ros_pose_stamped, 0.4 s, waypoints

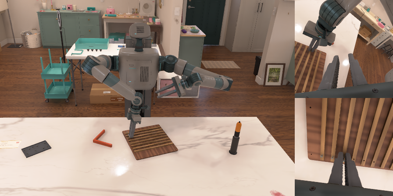R 569 -53 793, 6 -14 -99, 95 31 1, 6. L 448 122 1028, -1 -91 -42, -70 -29 65, 24. Base. Camera 1974 -41 1775, -89 5 -45, 5 100 3
right_pose: {position: {x: 0.5691, y: -0.0535, z: 0.7927}, orientation: {x: 0.584, y: 0.808, z: -0.042, w: 0.066}}
right_gripper: {position: 0.0060}
left_pose: {position: {x: 0.4483, y: 0.1218, z: 1.0276}, orientation: {x: 0.778, y: -0.322, z: 0.200, w: 0.501}}
left_gripper: {position: 0.0245}
base: {forward: 0.0000, left: 0.0000, turn_left: 0.000}

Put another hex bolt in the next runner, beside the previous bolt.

right_pose: {position: {x: 0.5681, y: -0.0499, z: 0.7897}, orientation: {x: 0.579, y: 0.799, z: -0.085, w: 0.142}}
right_gripper: {position: 0.0000}
left_pose: {position: {x: 0.4484, y: 0.1217, z: 1.0279}, orientation: {x: 0.779, y: -0.319, z: 0.200, w: 0.502}}
base: {forward: -0.0003, left: -0.0007, turn_left: 0.000}
